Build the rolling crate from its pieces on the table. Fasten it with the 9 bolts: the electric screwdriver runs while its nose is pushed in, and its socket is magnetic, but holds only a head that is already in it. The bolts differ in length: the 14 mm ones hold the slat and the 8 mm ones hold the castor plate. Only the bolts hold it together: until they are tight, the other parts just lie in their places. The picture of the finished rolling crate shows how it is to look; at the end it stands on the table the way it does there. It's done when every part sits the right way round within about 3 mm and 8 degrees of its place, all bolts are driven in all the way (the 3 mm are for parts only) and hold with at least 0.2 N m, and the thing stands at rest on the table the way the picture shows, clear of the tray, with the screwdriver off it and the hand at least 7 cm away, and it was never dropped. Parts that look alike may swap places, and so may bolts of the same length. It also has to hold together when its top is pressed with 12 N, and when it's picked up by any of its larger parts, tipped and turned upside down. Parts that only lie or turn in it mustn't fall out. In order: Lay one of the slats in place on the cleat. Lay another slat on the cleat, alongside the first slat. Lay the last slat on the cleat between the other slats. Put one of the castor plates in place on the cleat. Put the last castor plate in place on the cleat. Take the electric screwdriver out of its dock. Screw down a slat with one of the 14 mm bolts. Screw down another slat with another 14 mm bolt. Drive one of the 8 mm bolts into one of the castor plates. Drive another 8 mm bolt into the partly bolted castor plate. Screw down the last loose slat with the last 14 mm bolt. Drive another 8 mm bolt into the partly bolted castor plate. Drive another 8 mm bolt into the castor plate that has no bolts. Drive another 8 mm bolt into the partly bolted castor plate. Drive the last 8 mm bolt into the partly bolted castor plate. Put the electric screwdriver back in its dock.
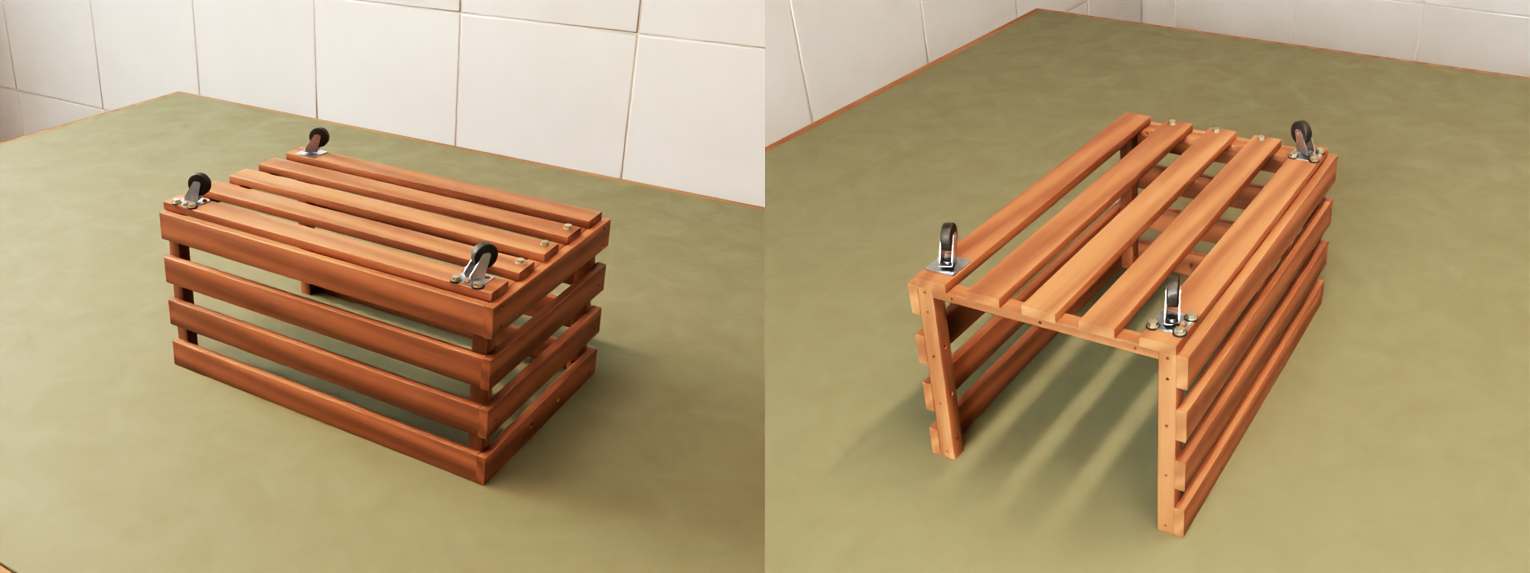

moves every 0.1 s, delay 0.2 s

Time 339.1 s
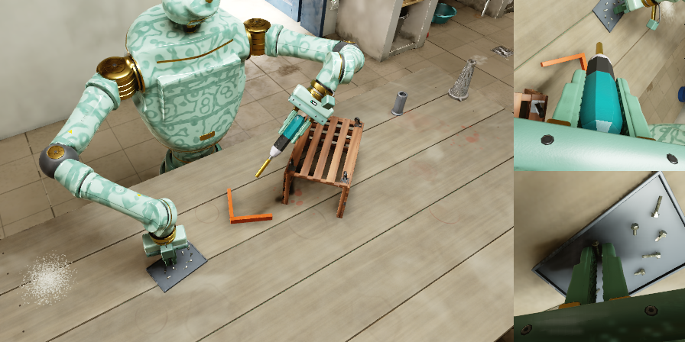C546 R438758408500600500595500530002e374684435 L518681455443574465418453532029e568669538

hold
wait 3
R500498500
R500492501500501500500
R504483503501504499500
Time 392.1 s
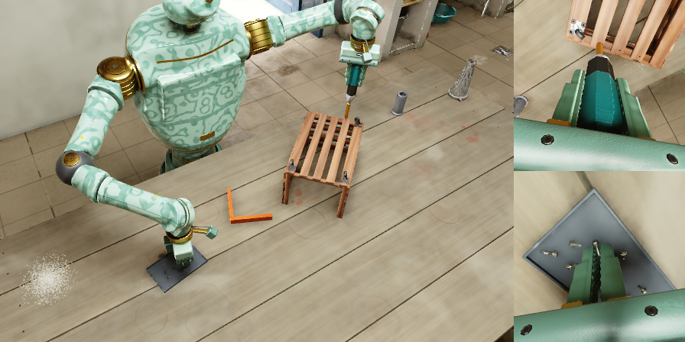C546 R449758407500600500525500403005e383689434 L575686525500600501403500523029e572656592

L499504500
L500505501
hold
hold
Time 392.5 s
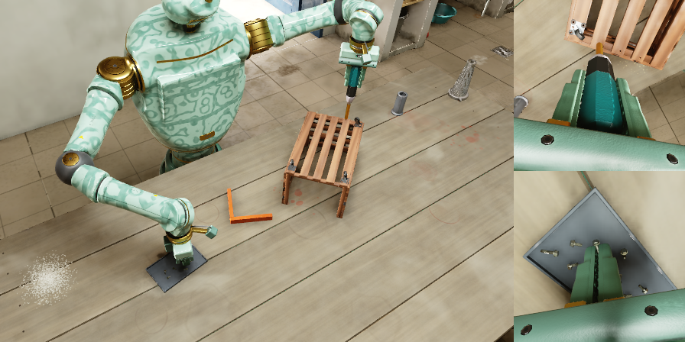C546 R449758407500600500525499403002e383689434 L575687525501600501403501523029e573657592

R500496500 L499504501
R501490501
R506479504502498498500
R513470509504497494500 L500503501
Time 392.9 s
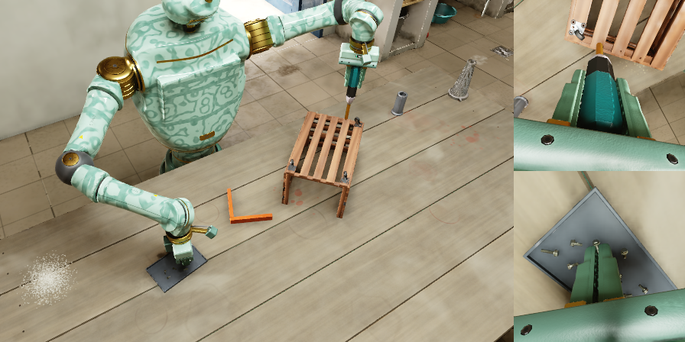C546 R449758407500600500525500403002e383689434 L575687525501600501403501523029e573657593

R523468517506495490500
R533469523508493486500
R538471527509492483500 L500503500
R537472528509492482500
